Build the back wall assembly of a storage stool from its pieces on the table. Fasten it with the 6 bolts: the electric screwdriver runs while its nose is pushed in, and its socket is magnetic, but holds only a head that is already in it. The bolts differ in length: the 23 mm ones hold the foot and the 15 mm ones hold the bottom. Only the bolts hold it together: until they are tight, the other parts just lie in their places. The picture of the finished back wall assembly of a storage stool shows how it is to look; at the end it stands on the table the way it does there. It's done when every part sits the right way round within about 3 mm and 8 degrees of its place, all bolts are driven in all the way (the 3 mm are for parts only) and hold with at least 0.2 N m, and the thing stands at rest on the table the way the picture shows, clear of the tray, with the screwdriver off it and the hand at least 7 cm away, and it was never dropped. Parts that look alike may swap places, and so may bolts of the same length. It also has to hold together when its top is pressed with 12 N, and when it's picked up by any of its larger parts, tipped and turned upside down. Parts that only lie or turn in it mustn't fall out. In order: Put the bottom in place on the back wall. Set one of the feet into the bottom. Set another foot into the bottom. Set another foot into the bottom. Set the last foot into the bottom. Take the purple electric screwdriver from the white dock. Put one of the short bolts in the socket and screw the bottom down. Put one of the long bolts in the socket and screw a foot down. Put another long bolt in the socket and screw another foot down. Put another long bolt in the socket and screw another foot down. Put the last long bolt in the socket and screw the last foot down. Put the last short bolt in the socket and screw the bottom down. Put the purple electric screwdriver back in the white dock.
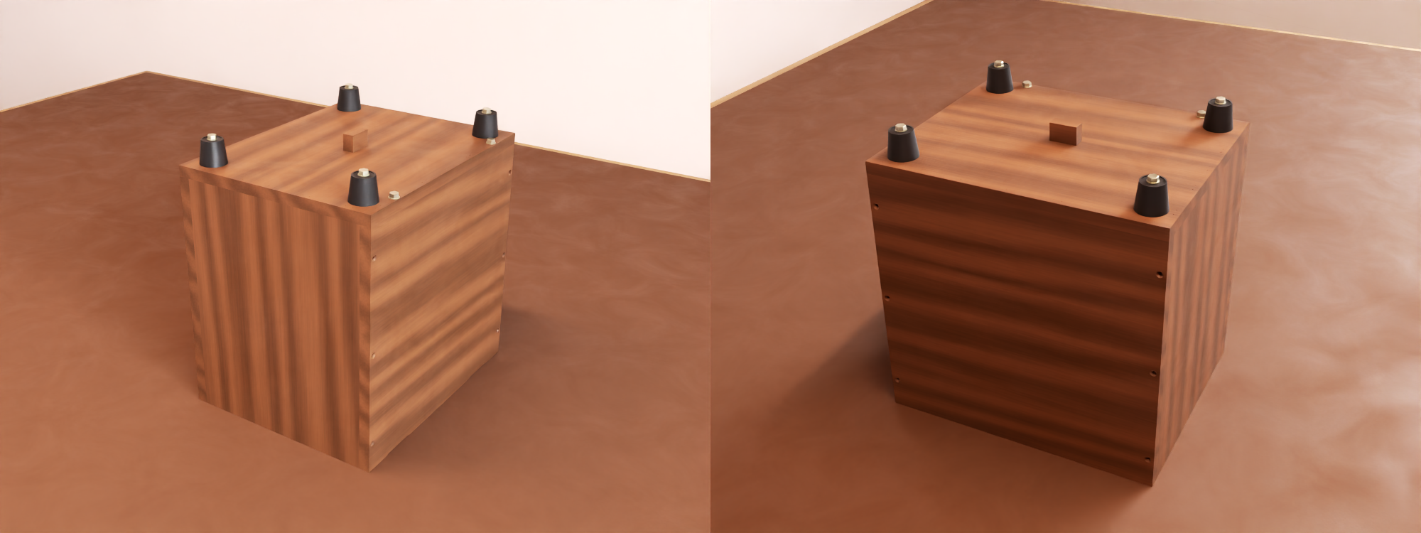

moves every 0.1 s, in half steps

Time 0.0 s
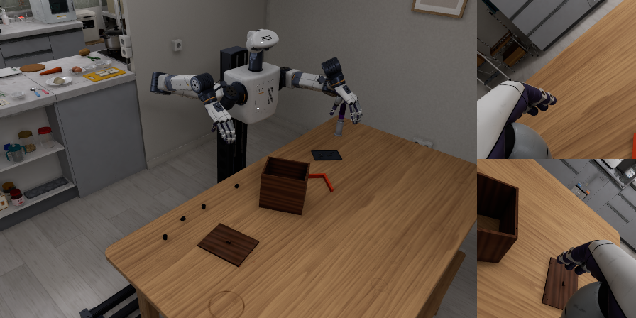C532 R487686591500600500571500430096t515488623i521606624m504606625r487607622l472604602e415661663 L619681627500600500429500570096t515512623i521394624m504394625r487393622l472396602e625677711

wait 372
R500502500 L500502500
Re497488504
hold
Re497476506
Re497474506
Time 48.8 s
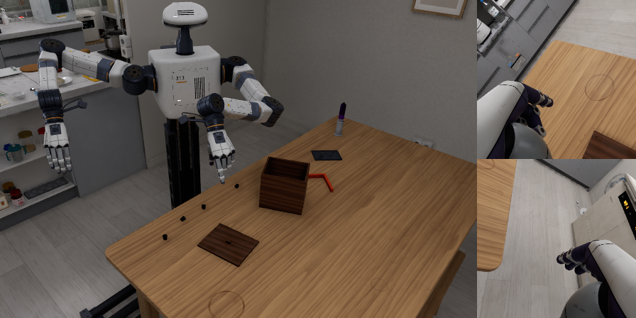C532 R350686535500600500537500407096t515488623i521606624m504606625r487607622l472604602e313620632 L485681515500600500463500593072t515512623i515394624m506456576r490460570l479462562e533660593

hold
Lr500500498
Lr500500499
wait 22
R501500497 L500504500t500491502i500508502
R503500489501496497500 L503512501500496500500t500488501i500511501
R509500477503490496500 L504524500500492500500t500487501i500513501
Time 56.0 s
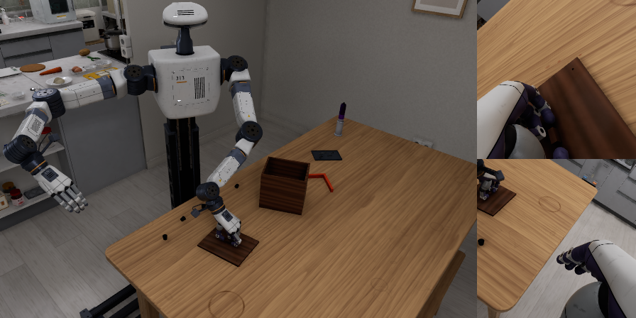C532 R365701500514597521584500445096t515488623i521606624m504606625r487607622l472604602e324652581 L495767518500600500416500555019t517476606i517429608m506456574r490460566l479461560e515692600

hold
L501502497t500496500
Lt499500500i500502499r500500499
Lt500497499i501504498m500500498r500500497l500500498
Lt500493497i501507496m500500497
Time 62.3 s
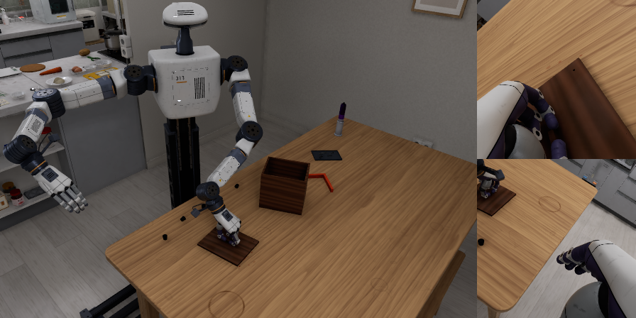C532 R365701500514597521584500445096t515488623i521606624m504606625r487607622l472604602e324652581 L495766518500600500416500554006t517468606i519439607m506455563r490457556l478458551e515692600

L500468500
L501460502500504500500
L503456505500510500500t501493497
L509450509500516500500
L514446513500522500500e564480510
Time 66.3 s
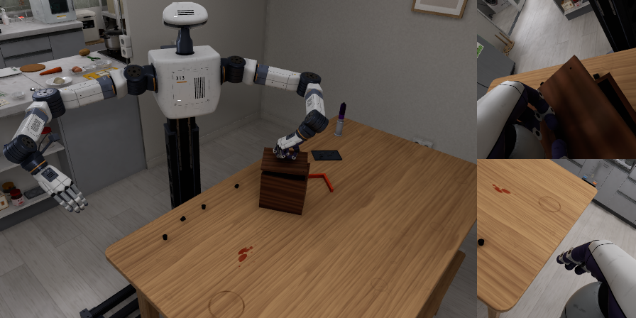C532 R365701500514597521584500445096t515488623i521606624m504606625r487607622l472604602e323651581 L553711585500600499599500484006t518468607i519439607m506455563r490457556l478458551e582656657

L516520517502518499500
L509520509502512499500
L505518504
L504516503
L503510501
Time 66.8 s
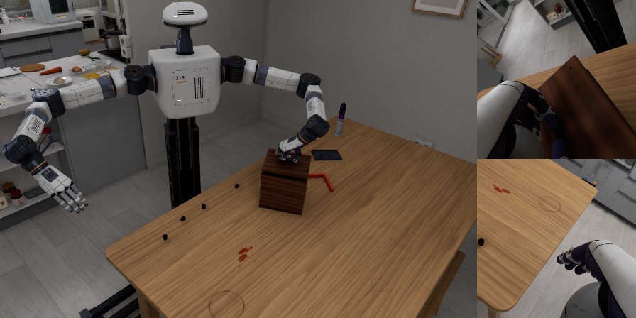C532 R365701500514597521584500445096t515488623i521606624m504606625r487607622l472604602e324651581 L556717588500600501596500473006t518468607i519440608m506455563r490457556l478458551e582658657

L500506500
hold
hold
hold
hold
L500498500
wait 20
L500500500497500499500
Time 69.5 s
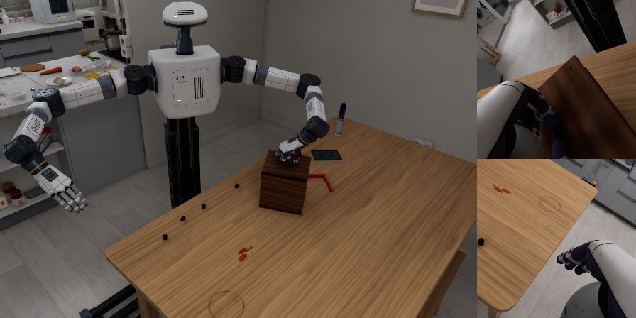C532 R365701500514597521584500445096t515488623i521606624m504606625r487607622l472604602e324651581 L556717588500600501596500473006t518468607i519440608m506455563r490457556l478458551e582658657

L499502503496500500500
L500506504491502500500
L500508504487502500500
L500510504485500501500
L499512503487500500500
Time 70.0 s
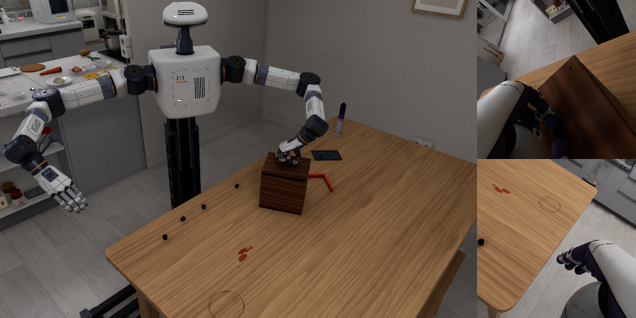C532 R365701500514597521584500445096t515488623i521606624m504606625r487607622l472604602e324651581 L556719589500600491596498472006t518468607i519440608m506455563r490457556l478458551e582658661

L499512503
L500508500
L500506500498500501500
hold
hold
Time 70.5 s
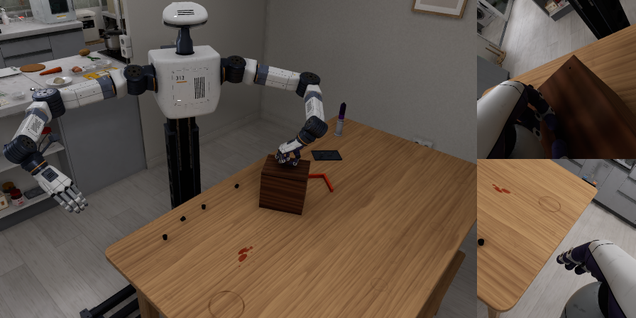C532 R365701500514597521584500445096t515488623i521606624m504606625r487607622l472604602e324651581 L556721589500599489596497472006t518468607i519440608m506455563r490457556l478458551e582658663

L500498500
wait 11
Lt500491496
hold
hold
hold
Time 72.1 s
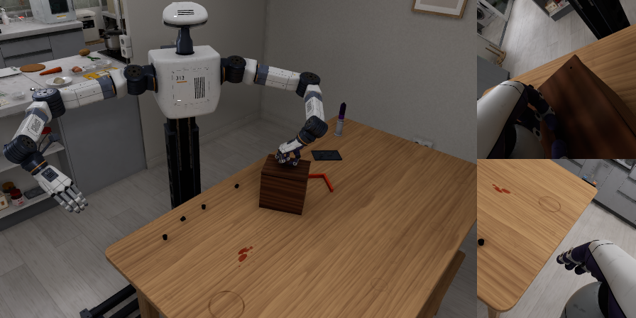C532 R365701500514597521584500445096t515488623i521606624m504606625r487607622l472604602e324651581 L556721589500599489596497472006t518468607i519440608m506455563r490457556l478458551e582658663

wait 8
L500500500
L500500500497500499500
L500502500
hold
L500502500
hold
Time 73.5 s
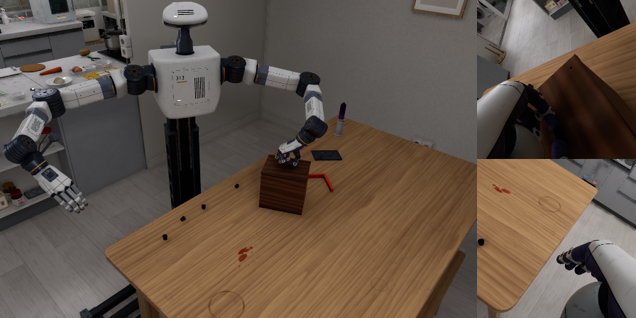C532 R365701500514597521584500445096t515488623i521606624m504606625r487607622l472604602e324651581 L556722589500599487596496472006t518468607i519440608m506455563r490457556l478458551e582659663

L500502500
L500502500
hold
hold
L500502500
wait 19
Lt501491496
hold
hold
hold
hold
hold
hold
hold
hold
hold
hold
hold
L500498500
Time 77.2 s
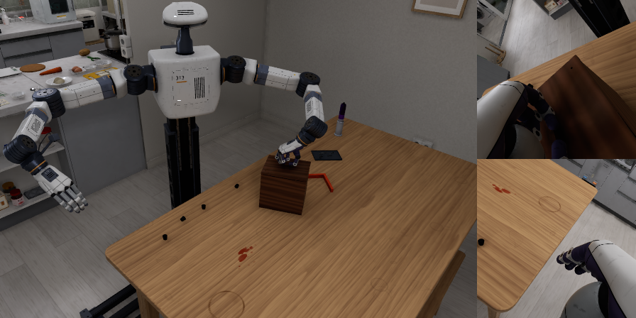C532 R365701500514597521584500445096t515488623i521606624m504606625r487607622l472604602e324651581 L556722589500599487596496472006t518468607i519440608m506455563r490457556l478458551e582659663

hold
L499496498
hold
hold
L500498500
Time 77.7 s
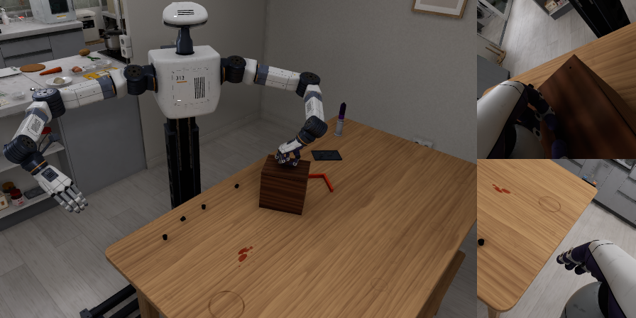C532 R365701500514597521584500445096t515488623i521606624m504606625r487607622l472604602e324651581 L556721589500599488596496472006t518468607i519440608m506455563r490457556l478458551e582659663

hold
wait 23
L501498502500498500500
L501500502
L501502502
hold
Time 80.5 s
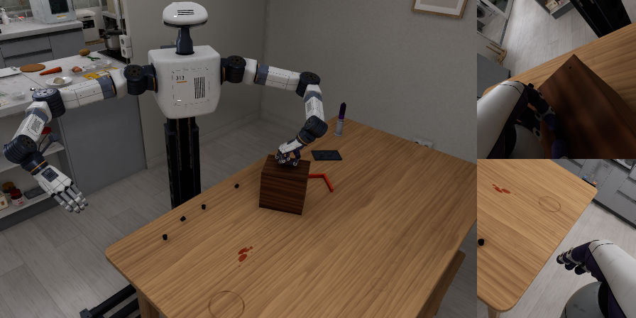C532 R365701500514597521584500445096t515488623i521606624m504606625r487607622l472604602e324651581 L556722589500599488596497473006t518468607i519440608m506455563r490457556l478458551e582659663

L500502500
hold
hold
L500502500
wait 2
L500500500
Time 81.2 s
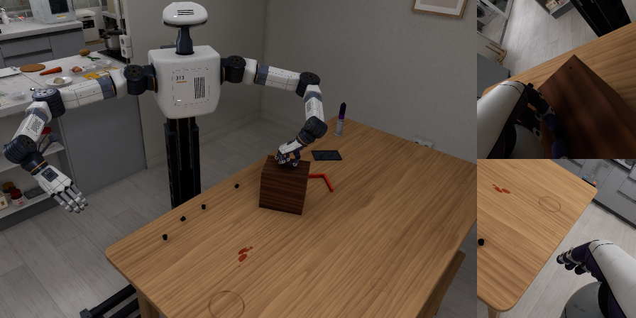C532 R365701500514597521584500445096t515488623i521606624m504606625r487607622l472604602e324651581 L556722589500599487596496473006t518468607i519440608m506455563r490457556l478458551e582659663

hold
hold
hold
hold
hold
hold
hold
hold
Li501509495
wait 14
Lt501492496i501508495
L500500500t501496499i501504498
Lt500501500i501500500
Lt500503500i500498500
Lt500505501i499495500
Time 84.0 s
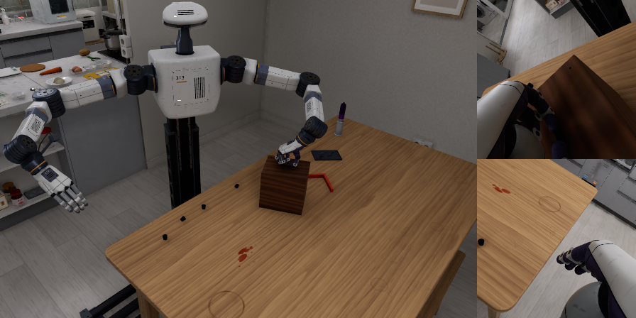C532 R365701500514597521584500445096t515488623i521606624m504606625r487607622l472604602e324651581 L556722589500599487596496473007t518469607i519439607m506455563r490457556l479458551e582659663

Lt499508500i498490500m500501503r500501503l500501502
Lm500501506r500501505l500501504
Lm500500506r500501505l500501505
Lm500500506r500501506l500501505
Lm500500505r500501505l500501504
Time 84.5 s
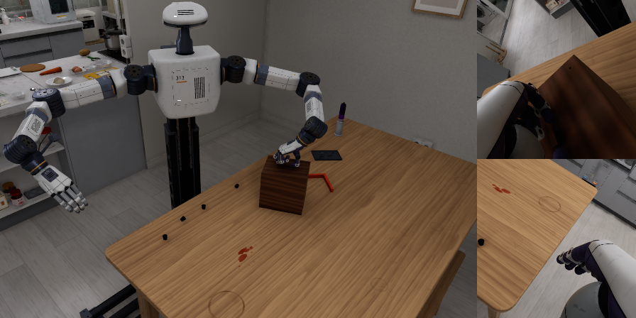C532 R365701500514597521584500445096t515488623i521606624m504606625r487607622l472604602e324651581 L556722589500599487596496473019t517477607i517429608m506456571r490459563l479460557e582659663

Lm500501504r500501504
L500498500m500500503
L500496500
L500486500
L500472500
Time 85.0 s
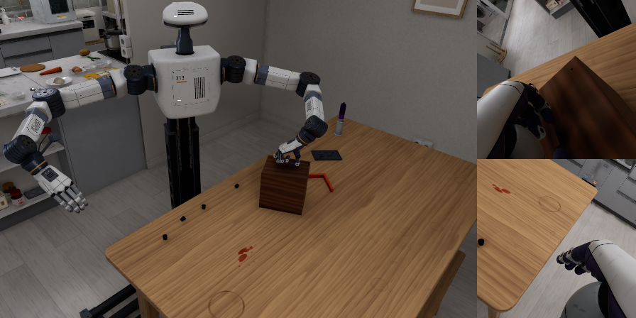C532 R365701500514597521584500445096t515488623i521606624m504606625r487607622l472604602e324651581 L556721589500599487596496473019t517477607i517429608m506456574r490460566l479460559e582659663

L500460500
L500456500
L497462499
L499470498
L500484500
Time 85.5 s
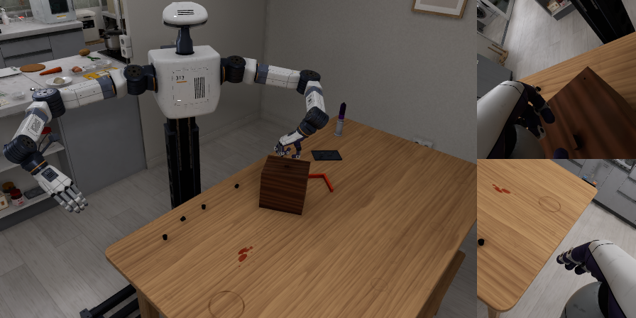C532 R365701500514597521584500445096t515488623i521606624m504606625r487607622l472604602e324651581 L556712589500599487596496473019t517477607i517429608m506456574r490460566l479460559e583656664

hold
hold
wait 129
R502500499
B502496504
B506488514
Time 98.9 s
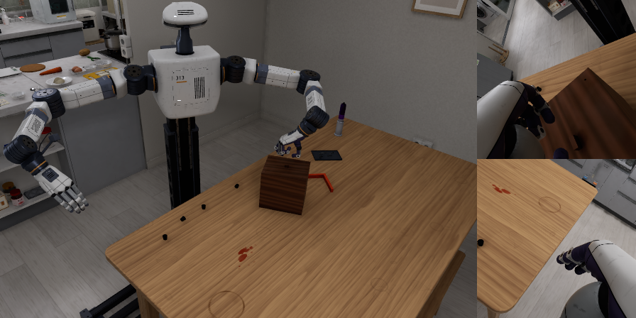C532 R366700499514597521584500446096t515488623i521606624m504606625r487607622l472604602e324652580 L556711589500599487596496474019t517477607i517429608m506456574r490460566l479460559e582656664

B512476526
R497504495502500499500 B516464538
L496500493500500500500 B519454548
L495498496 B521446556
B521441560
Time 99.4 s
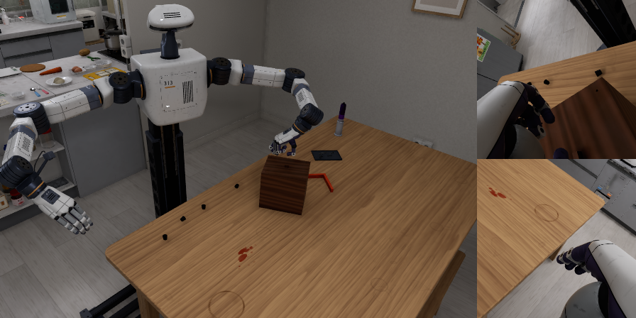C532 R377701471510597524592500461096t515488623i521606624m504606625r487607622l472604602e323652547 L550711591502599487599497490019t517477607i517429608m506456574r490460566l479460559e566656670

B518439561
B514440560
B511443557
B508449550
B505457542
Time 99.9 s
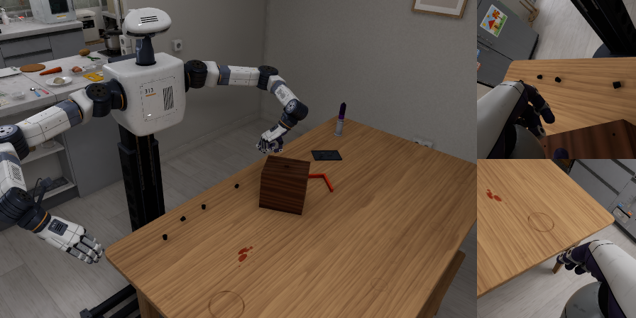C532 R392701444505596526598500479096t515488623i521606624m504606625r487607622l472604602e325652504 L538711595505599488599496509019t517477607i517429608m506456574r490460566l479460559e536656676

B502469531
B501482519
hold
hold
hold
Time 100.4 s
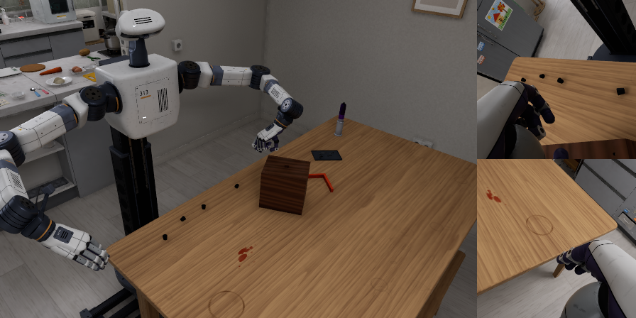C532 R397701438504597526599500485096t515488623i521606624m504606625r487607622l472604602e326652493 L534711598505599488599497516019t517477607i517429608m506456574r490460566l479460559e527656678

hold
hold
hold
hold
R501500502
